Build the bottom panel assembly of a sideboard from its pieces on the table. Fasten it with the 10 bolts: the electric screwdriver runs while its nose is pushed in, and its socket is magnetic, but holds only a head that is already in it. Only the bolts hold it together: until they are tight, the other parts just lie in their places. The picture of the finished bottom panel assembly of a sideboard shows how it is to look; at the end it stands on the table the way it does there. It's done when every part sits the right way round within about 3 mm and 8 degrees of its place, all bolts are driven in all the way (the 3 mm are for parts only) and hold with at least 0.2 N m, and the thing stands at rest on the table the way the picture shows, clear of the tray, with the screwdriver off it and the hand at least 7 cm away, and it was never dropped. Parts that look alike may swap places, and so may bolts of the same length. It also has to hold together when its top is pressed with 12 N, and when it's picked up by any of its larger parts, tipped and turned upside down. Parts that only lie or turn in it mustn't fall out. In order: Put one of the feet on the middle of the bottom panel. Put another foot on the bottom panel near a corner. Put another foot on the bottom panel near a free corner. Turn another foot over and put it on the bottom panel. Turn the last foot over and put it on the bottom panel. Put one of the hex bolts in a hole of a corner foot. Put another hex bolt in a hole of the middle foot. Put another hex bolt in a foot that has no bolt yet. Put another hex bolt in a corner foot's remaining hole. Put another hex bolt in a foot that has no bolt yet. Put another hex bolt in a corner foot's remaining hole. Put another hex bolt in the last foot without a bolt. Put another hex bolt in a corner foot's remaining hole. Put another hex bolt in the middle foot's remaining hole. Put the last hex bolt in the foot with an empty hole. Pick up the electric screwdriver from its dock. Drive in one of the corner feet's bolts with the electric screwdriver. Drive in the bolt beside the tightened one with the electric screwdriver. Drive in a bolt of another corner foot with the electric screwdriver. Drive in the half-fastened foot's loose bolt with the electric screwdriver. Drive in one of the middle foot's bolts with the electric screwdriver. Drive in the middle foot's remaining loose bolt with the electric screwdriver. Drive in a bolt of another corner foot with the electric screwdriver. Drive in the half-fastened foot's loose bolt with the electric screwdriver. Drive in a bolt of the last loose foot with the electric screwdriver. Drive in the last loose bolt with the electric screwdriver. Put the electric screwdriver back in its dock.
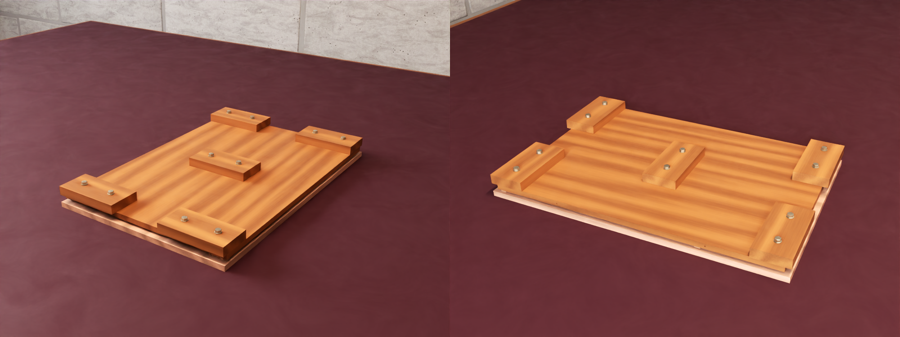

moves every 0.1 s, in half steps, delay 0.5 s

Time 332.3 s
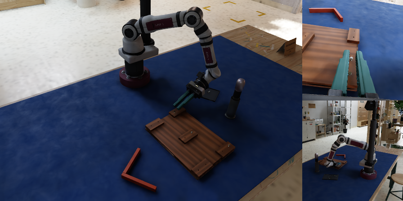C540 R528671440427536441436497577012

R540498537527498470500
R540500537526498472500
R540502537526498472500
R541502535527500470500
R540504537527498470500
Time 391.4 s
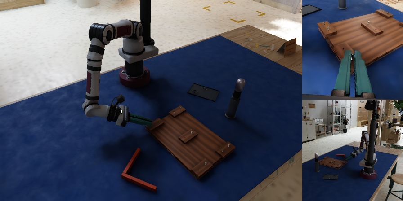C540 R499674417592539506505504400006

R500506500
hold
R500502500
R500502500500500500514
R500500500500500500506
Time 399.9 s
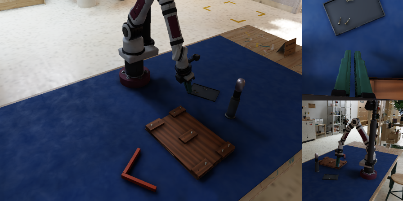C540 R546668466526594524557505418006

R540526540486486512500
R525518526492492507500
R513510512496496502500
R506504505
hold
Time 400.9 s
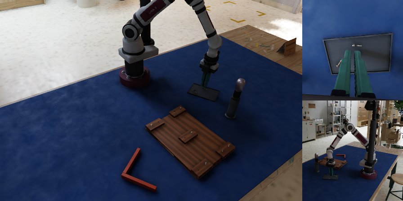C540 R569678487496600504575506435006

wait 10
R500504500
R500508503
R504512505
R504516505
R502516504
R500514503
R500510503
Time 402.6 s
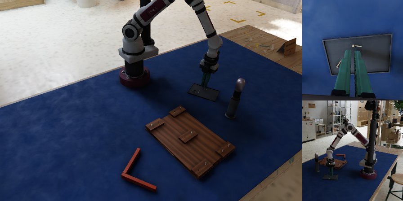C540 R569678487496600504575506435006

hold
hold
R500500500500500500494
hold
hold
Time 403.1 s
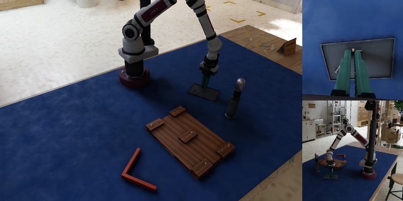C540 R569682488496600504575506435006

hold
hold
hold
hold
hold
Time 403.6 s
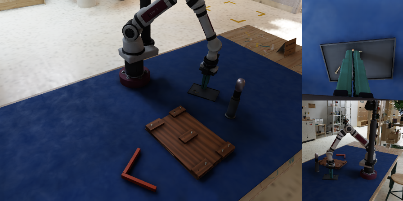C540 R569682489496600504575506435002

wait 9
R500492500
R500484500
R496482495500498500500
R492484487500494500500
R484482471500484500500
R476476455500474500500
R467474444500468500500
R462476437499464502500
R461480434499462502500
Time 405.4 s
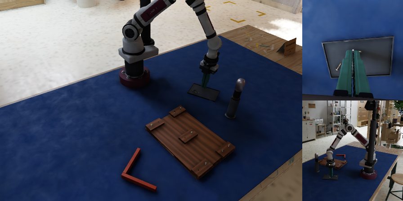C540 R569679488496600504576505435002

R462482433499462502500
R462486433499462502500
R462490433499462502500
R461492434499462502500
R461492434499462502500
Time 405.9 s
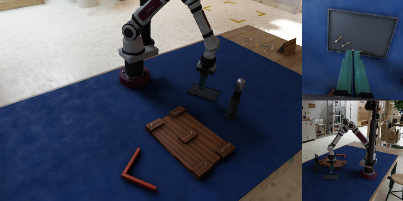C540 R562673475496600503590505457002

R461494432497462500500
R462498433497462500500
R462500433499462502500
R462502433499462502500
R462504433497462500500
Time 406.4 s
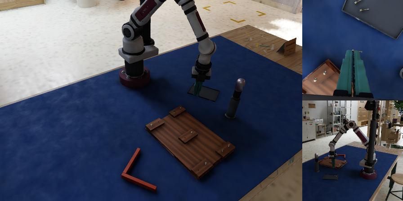C540 R552670458495600502599505489002

R462506433497462500500
R462508433497462500500
R461512432499460502500
R462516433499460502500
R464520434497462500500
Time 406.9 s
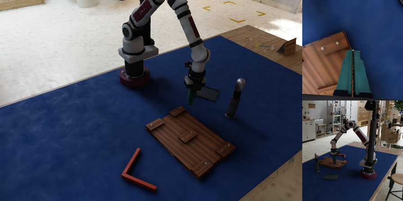C540 R542670441495600500597505523002

R468524442497468500500
R474528454497474500500
R482526470497484500500
R492522484499492502500
R498512493
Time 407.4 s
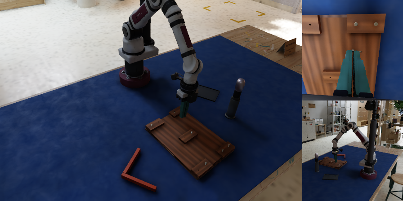C540 R532673424495600499584505555002

R501506498
R500502500
R500502500500500500514
R500500500500500500510
R500500500
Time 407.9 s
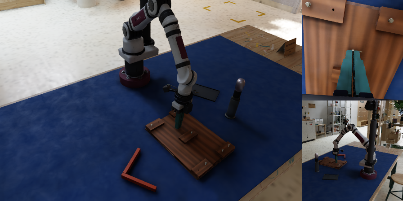C540 R527679416495600497574506568002

hold
hold
hold
hold
hold
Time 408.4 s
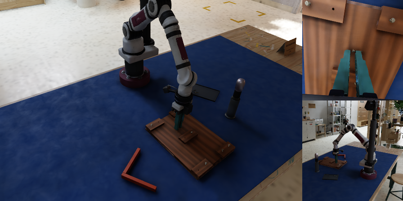C540 R528679416495600497574506567012

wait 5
R500494500
R500484500
R499482502501502498500
R497488500503504500500
R493490500507512500500
R487488498512522501500
R483488500514530501500
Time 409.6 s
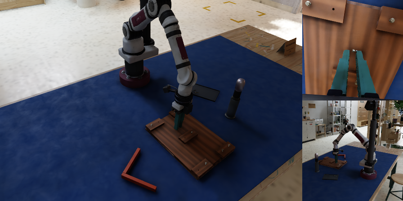C540 R527679416495600497574506567012

R482492501516532502500
R484494501517534500500
R486494499517534500500
R486496502519534501500
R489496502519532501500
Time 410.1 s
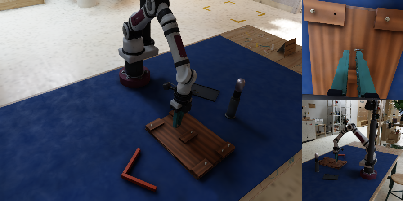C540 R525675415495600503581502559012

R492498501518532499500
R493498502518534499500
R493498502520534497500
R494498501520532497500
R494500501520532497500
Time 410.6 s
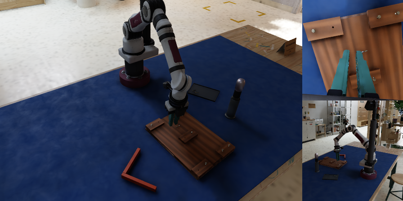C540 R521673416498598520595496532012

R498500503521532498500
R500498500521532498500
R501498498521532495500
R501500498521532495500
R500500497521530495500
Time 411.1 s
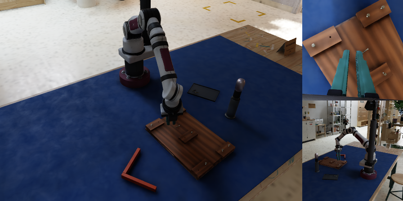C540 R520673416508593536600491502012

R502498494522530494500
R503498492522530494500
R503500492522530494500
R503502492523530492500
R503502490523530492500
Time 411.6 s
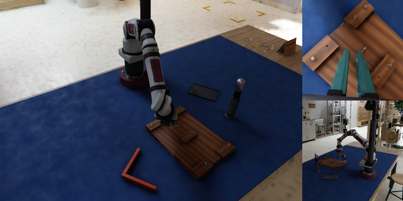C540 R520672416522584549595491471012

R503502490523530492500
R501506488522528491500
R499508487522526491500
R499508487516520492500
R500506493511514495500
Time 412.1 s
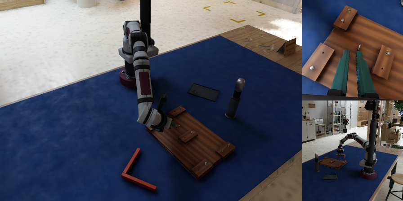C540 R520673414541572556584495445012

R500504497505508496500
hold
hold
hold
hold
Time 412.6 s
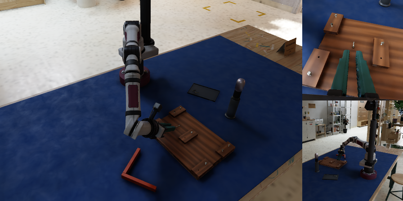C540 R520674411558558557570500428012

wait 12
R505502504
R510506507
R518508516
R523510522500502500500
R525512523
R523514522
